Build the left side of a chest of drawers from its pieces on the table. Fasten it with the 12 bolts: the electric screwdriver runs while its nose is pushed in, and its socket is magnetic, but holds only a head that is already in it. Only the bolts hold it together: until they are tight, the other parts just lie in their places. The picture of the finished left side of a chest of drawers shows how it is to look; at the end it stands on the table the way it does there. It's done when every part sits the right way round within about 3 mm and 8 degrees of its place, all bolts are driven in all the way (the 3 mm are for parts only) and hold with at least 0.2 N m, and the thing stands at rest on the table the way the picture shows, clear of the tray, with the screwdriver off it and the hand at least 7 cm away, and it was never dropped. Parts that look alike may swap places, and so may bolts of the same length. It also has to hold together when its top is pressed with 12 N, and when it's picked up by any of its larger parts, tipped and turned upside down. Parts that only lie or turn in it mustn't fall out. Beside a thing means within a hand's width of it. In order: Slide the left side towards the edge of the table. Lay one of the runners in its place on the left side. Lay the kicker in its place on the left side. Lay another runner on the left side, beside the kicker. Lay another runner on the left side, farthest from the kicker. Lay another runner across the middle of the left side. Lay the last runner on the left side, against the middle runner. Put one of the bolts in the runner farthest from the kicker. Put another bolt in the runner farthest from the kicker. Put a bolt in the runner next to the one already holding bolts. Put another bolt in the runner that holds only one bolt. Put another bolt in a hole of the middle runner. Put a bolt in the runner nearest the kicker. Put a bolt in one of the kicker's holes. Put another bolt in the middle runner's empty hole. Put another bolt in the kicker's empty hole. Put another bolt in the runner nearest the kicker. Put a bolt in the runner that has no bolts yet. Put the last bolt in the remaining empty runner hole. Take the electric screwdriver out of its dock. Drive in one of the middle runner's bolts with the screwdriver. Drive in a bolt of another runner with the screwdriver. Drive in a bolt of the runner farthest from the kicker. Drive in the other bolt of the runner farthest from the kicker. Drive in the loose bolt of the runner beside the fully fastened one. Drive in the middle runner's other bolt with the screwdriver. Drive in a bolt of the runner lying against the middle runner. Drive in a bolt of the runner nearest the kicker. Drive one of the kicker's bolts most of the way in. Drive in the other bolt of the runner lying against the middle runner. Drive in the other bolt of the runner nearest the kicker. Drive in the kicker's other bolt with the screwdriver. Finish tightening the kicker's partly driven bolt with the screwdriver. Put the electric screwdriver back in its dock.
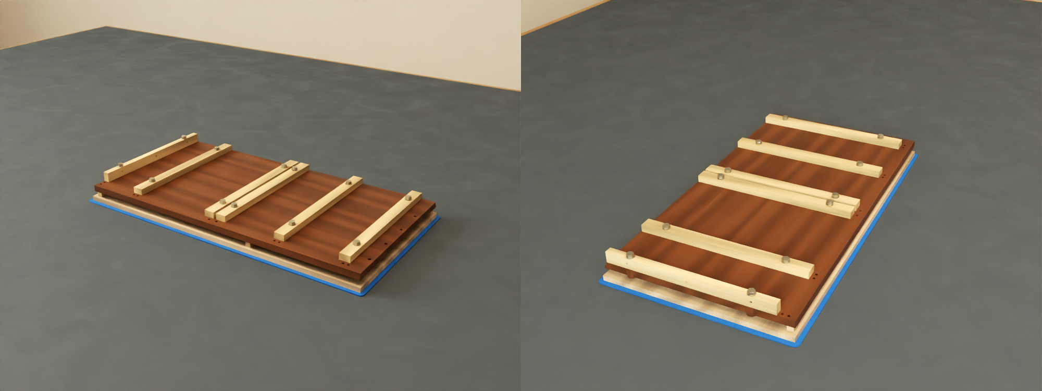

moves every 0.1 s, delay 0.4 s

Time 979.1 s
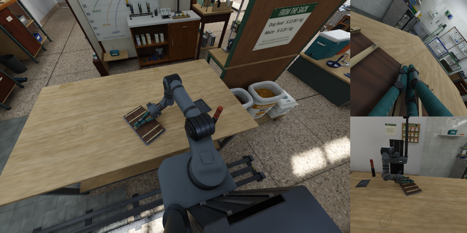C556 R427684357421529446476404483004e494607378

hold
R499499500500500500504
hold
hold
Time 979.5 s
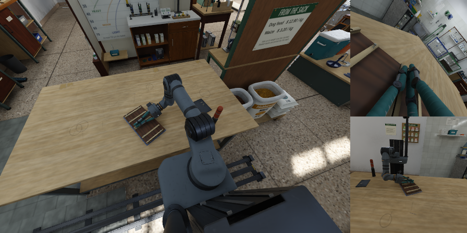C556 R428683357421529446476404483010e494606378

R500499500
R500498500
R502496501
R506494504500500500503
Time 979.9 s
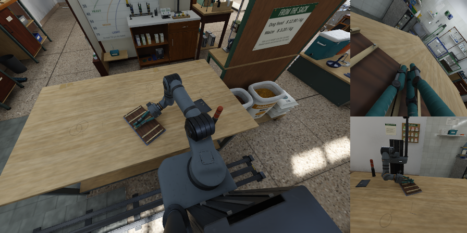C556 R427683357421529446476404483014e494606378

R508490505
R509486505500500500497
R515484507499501496500
R526485512498502491500
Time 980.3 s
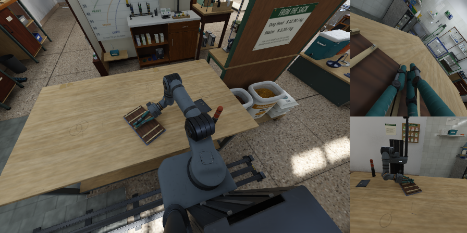C556 R428682358421530446476404483014e495605378

R537489517497505483500
R543494520496508474500
R545497521494512468500
R546498521493515465500
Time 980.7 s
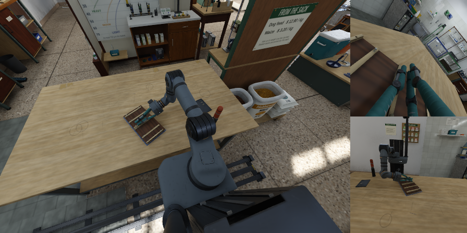C556 R436675361422534448469406485013e501596379

R547500521493519466500
R547502522494522466500
R547502522494525468500
R547502523494528470500
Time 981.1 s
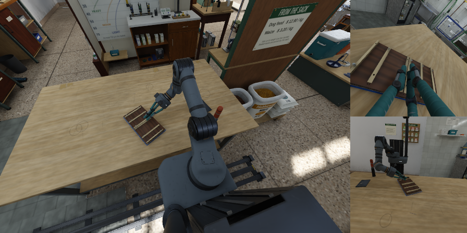C556 R452673369432558455436423498012e511577375

R547502523495530471500
R546502522496532473500
R544503522497534476500
R544503522498535478500
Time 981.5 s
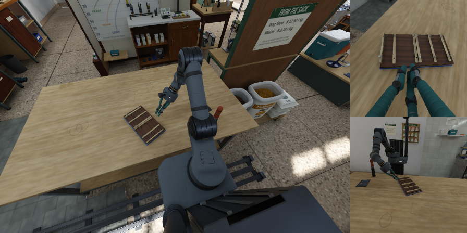C556 R472674378452582468413461531012e516564367

R544503522499536480500
R542503521500537482500
R542503520500539484500
R542503520501540485500
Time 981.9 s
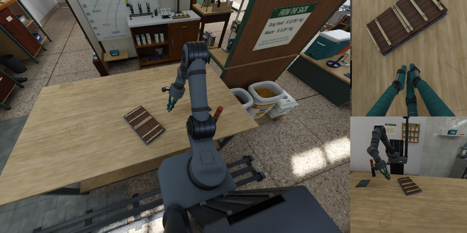C556 R495675389474595483436497576012e518560364

R541503519502540487500
R540502519503540489500
R540502518504540491500
R540502519504541492500
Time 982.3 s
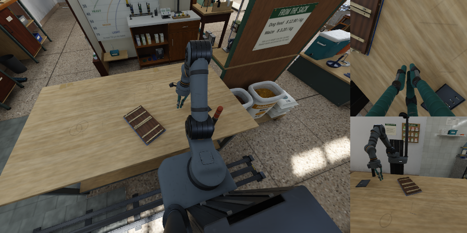C556 R511675396488599491480506598012e522559363

R540502519504541494500
R541503520504541495500
R542504519504538496500
R540505519504532497500
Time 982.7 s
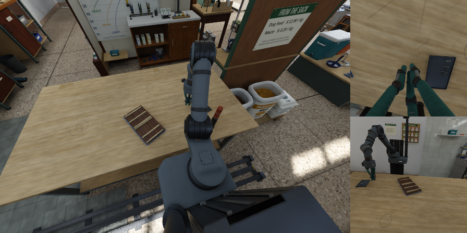C556 R528676404499600499540501592012e526560364

R534506516503521498500
R524507511501509499500
R514506507
hold
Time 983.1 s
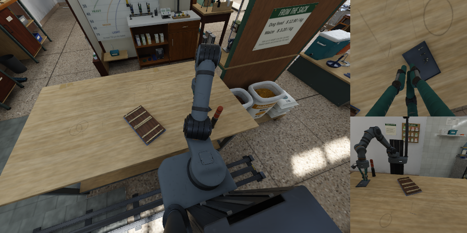C556 R548678413506600503586493551012e534565367

R500501501501500500500
hold
hold
hold
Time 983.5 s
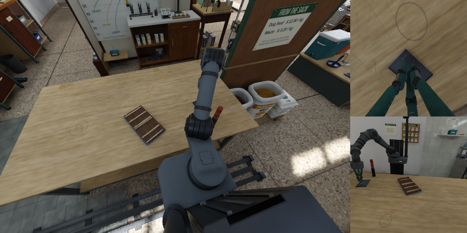C556 R555680416507600503590493543012e538569370

hold
hold
hold
hold
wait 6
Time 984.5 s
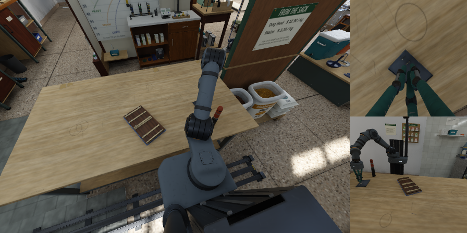C556 R555680416507600504590492543012e538569370

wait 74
R500501500500499500500
R501504502500497500500
R502509503500495500500
R503514504500495500500
R503517503500496500500
R501514502
R500509501
hold
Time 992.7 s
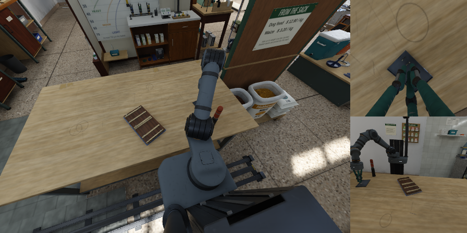C556 R555683417507600504588492548012e539572371

R500501500
R500500500500499500500
hold
hold
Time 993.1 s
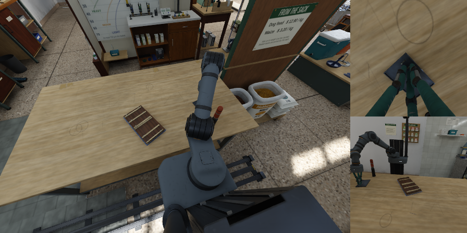C556 R556688418507600504586492550012e540574373

hold
hold
hold
hold
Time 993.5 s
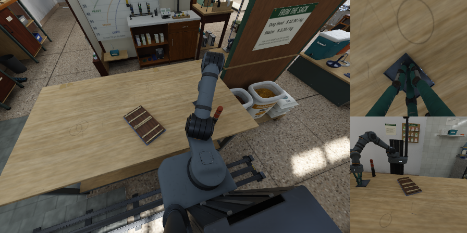C556 R556688418506600504586492551012e540574373

R500501500
R500503500
R500504500
R499502500
hold
R499500499
R499501499
hold
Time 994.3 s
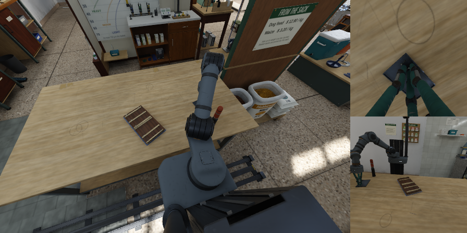C556 R556689418506600504586492551012e540575373

R500501500
R500501501
R501502501
R500503500
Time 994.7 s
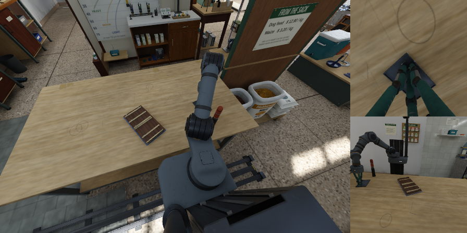C556 R555689418507600504586492551012e540575373

R500500500
hold
hold
hold
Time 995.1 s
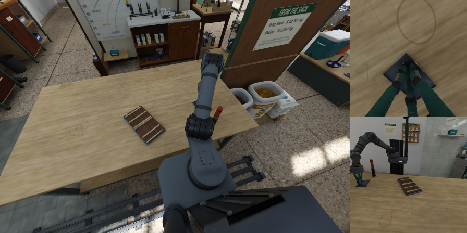C556 R555690418506600504586492551012e540576374

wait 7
R500500500500500500488
hold
hold
hold
hold
